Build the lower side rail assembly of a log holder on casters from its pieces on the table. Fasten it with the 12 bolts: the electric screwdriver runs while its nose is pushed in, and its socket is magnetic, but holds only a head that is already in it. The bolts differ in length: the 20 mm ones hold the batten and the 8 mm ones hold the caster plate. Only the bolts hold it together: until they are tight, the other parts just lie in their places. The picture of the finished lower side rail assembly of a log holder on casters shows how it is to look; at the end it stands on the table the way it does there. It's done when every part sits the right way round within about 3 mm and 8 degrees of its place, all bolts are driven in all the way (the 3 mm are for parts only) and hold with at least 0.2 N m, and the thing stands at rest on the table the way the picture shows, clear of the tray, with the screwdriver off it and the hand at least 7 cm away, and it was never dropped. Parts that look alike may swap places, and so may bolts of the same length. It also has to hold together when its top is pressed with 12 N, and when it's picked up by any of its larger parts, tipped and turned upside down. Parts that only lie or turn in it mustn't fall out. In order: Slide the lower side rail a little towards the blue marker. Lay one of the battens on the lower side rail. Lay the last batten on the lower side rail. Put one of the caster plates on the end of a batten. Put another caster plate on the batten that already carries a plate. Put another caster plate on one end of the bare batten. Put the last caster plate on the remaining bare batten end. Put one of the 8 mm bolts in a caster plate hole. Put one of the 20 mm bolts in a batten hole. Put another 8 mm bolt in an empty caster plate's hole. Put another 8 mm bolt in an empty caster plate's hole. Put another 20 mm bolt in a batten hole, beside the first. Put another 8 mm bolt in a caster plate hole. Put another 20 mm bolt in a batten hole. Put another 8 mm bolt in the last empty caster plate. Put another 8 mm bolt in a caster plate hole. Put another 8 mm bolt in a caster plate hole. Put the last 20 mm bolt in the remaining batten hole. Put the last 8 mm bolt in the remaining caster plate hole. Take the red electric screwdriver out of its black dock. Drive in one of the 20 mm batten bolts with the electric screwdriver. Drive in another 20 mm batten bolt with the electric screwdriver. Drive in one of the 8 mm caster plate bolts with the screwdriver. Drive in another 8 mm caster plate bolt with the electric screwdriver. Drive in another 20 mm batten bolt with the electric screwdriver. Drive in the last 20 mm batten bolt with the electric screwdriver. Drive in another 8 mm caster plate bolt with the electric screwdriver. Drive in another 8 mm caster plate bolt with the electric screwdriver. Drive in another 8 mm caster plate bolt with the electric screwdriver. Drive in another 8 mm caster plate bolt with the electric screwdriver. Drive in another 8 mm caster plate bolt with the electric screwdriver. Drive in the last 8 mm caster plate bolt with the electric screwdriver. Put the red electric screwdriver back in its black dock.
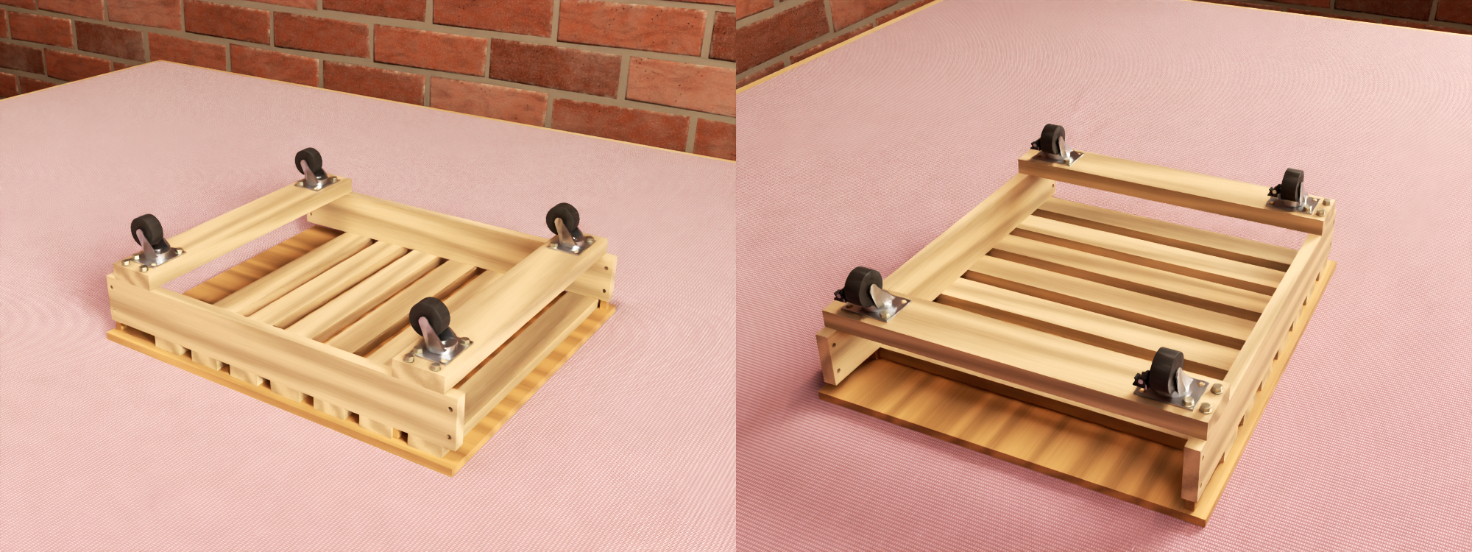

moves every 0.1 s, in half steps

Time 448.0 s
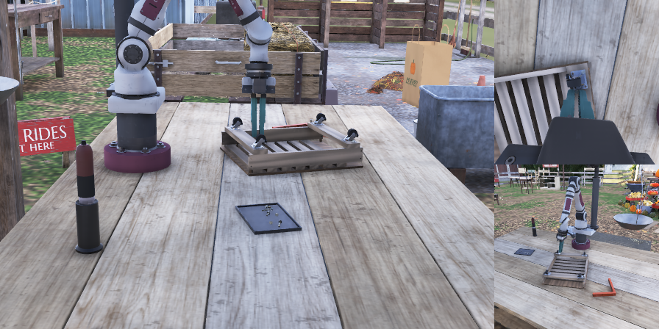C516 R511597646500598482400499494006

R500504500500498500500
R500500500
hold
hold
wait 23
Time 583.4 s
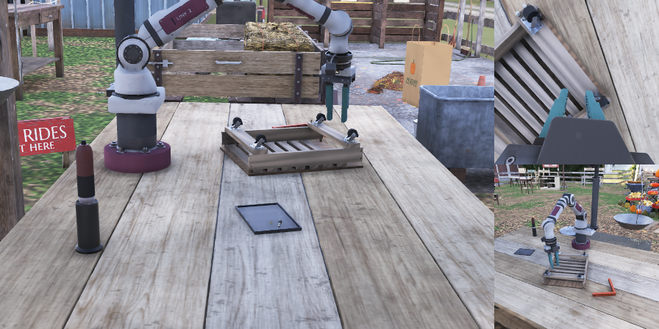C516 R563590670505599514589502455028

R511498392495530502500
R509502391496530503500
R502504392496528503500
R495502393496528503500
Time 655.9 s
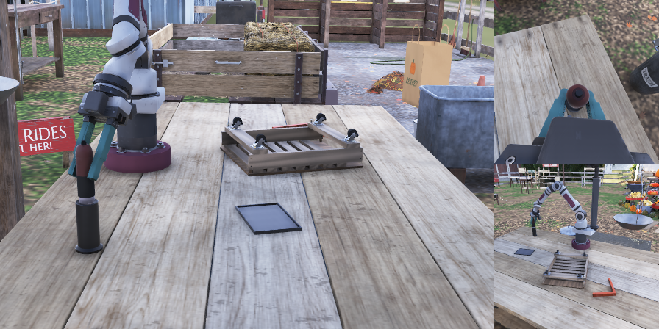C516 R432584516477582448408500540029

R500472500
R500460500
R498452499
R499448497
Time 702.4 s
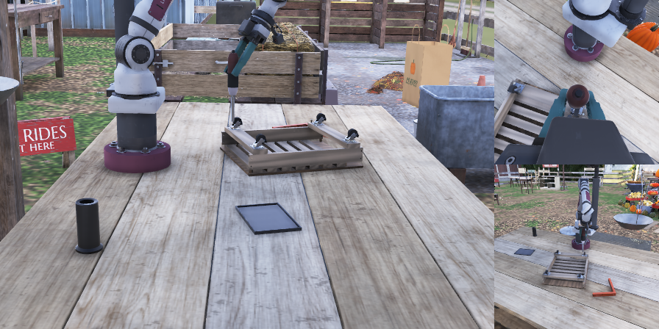C516 R492563684451582470447499585029

hold
hold
hold
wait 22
R500504500
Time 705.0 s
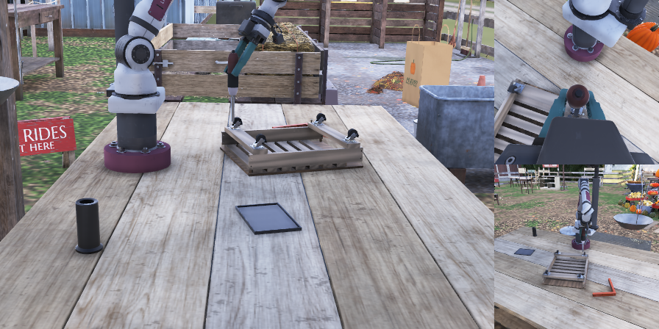C516 R492563684451582470447499585029

R500510500
R500514500
R500516500
R500514500
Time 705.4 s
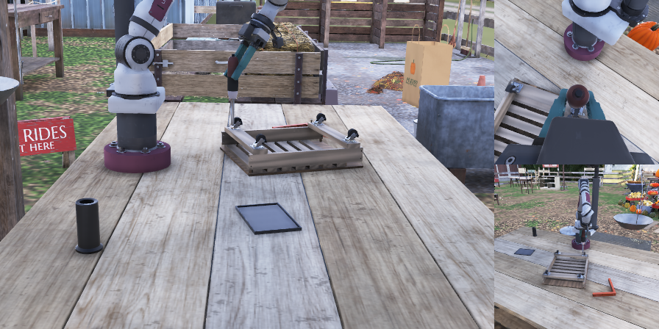C516 R492566684451582470447499585029

R500510500
R499506502
R499508502
R500510500
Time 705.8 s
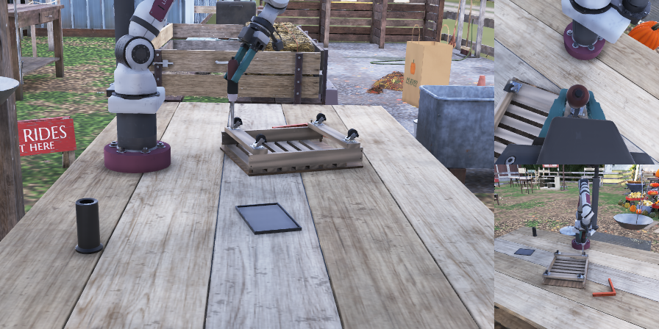C516 R492568684451582470447500585029

hold
R500506500
hold
R500504500
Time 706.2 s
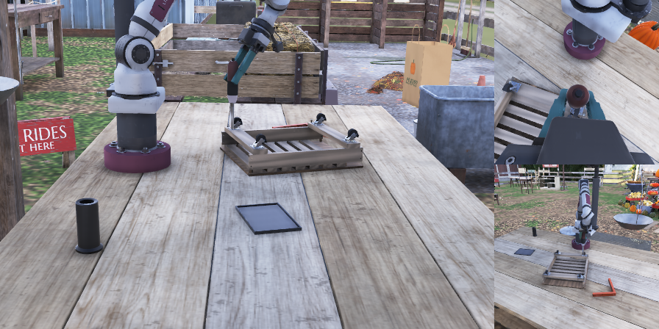C516 R492568684451582470447499585029

R500506500
R500508500
hold
hold
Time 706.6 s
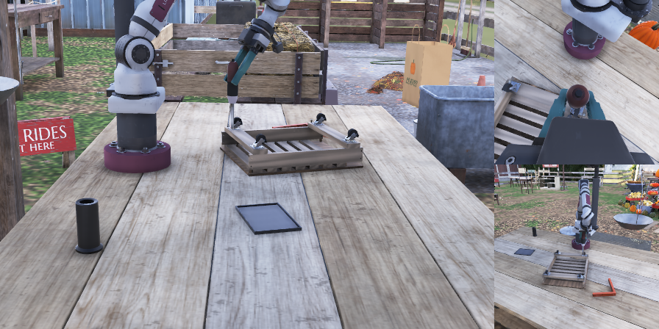C516 R492569684451582470447499585029

hold
hold
hold
hold
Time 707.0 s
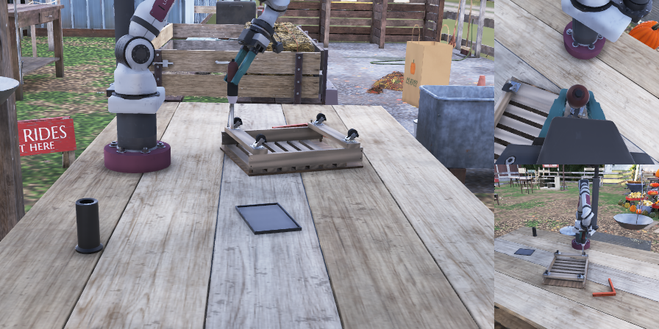C516 R492569684451582470447499585029

R500508500
hold
R500508500
hold
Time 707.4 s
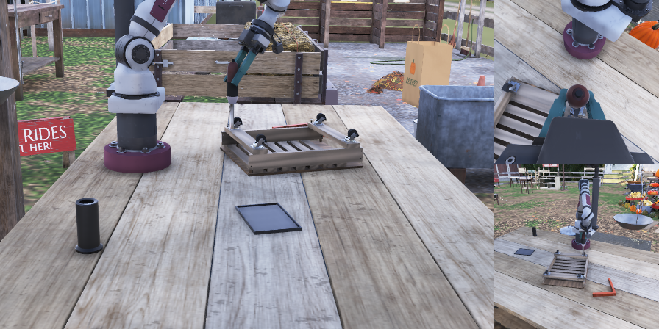C516 R492569684451582470447500585029

hold
R499510497
hold
hold
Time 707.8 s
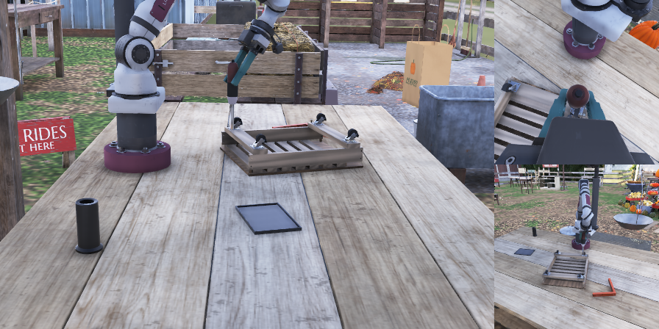C516 R492569684451582470447499585029

hold
R500510500
hold
hold
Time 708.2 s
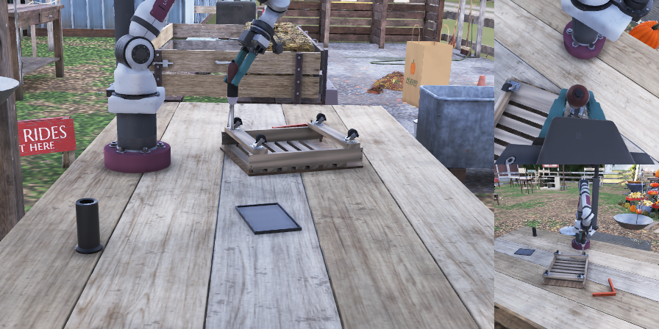C516 R492569684451582470447500585029

hold
hold
hold
hold
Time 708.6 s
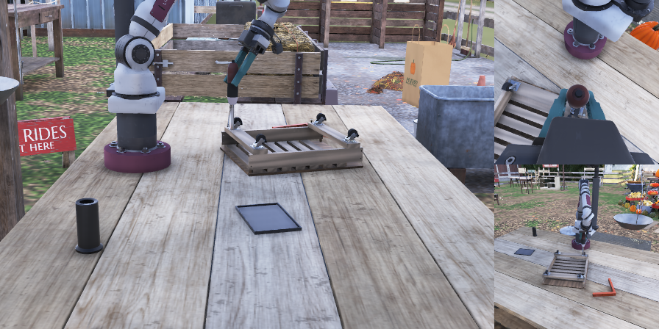C516 R492570684451582469446500584029

hold
hold
hold
hold
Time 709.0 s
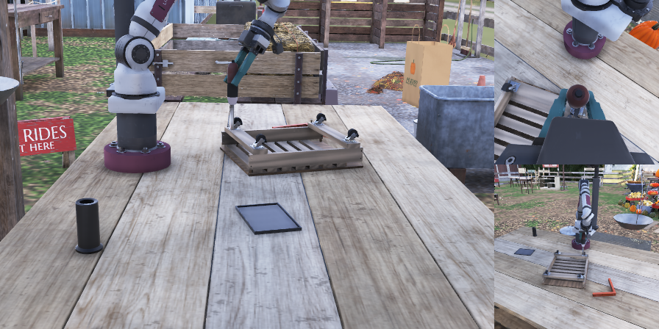C516 R492570684451582470447500585029

hold
hold
hold
hold
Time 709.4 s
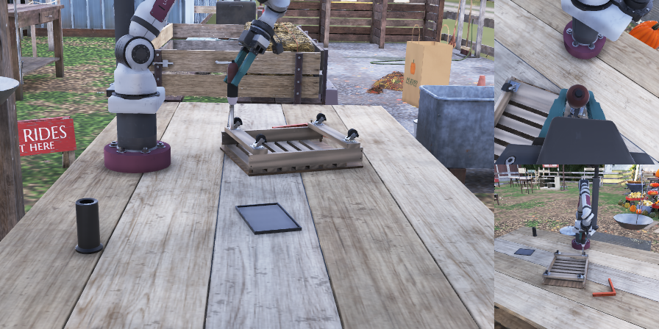C516 R492570684451582470447500585029

hold
hold
hold
hold
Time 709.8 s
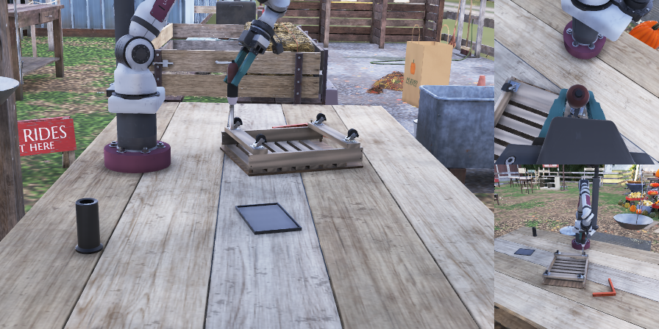C516 R492570684451582470447500585029

hold
hold
hold
hold
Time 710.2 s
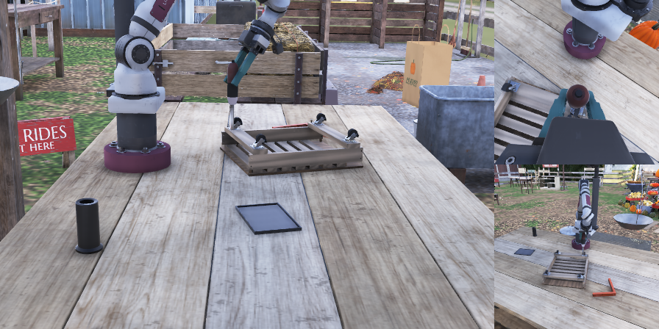C516 R492570684451582470447500585029

hold
hold
hold
hold
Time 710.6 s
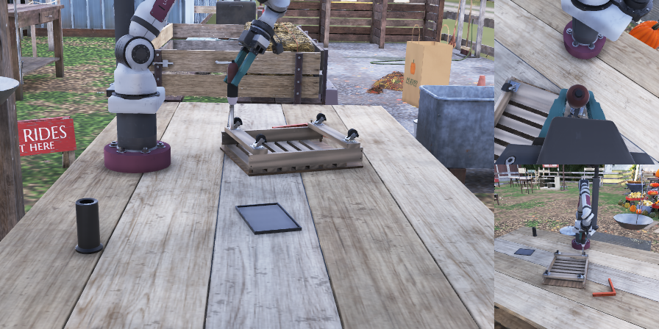C516 R492570684451582470447500585029

hold
hold
hold
hold
